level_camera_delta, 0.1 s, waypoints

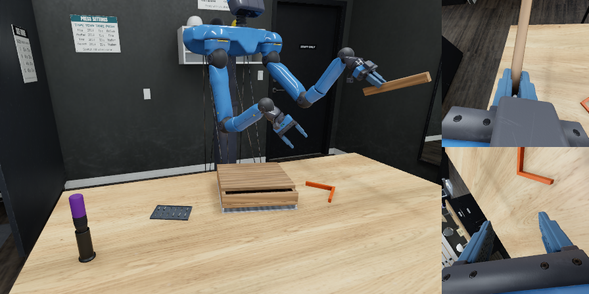R 362 337 1185, 69 71 -15, -69 70 15, 70. L 737 82 1236, 50 58 -64, -87 34 -37, 15. Base. Camera 1317, 0 30 95, 100 1 0

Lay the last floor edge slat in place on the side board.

R500499501500501500500 L499500501499501500486 B504490520
